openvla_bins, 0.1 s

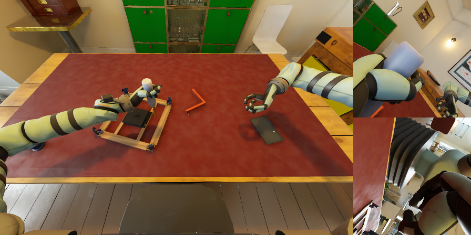R 270 -52 474, -91 11 40, -12 85 -52, 2, tips 14 29 91, 15 50 92, 5 37 62. L -48 -83 409, 97 16 -18, -23 84 -49, 0, tips 31 -55 86, 16 -29 61, 5 -28 60. Base. Head 0 46. Camera 540, 1 -55 -84

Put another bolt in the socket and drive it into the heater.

129 128 129 128 128 128 5 128 128 128 128 128 128 128 128 128 130 128 128 128 128 128 0 128 128 128 128 128 128 128 128 128 128 128 128 128 128
